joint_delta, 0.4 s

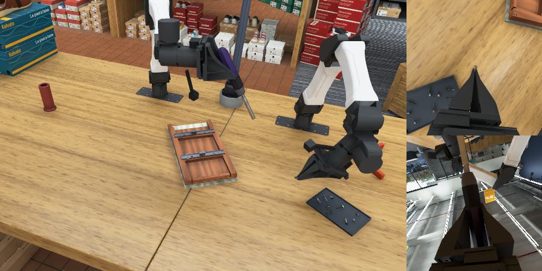R joints 32 15 93 -27 22 9, 382 87 316, -16 99 5, -99 -16 2, 28. L joints -23 23 99 60 60 97, 438 326 69, 16 -48 -86, -87 -49 11, 1. Camera 1211 289 725, -77 -26 -59, -34 94 3

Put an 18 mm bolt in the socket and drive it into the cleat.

R500500500500500500490 L551442615456318440499
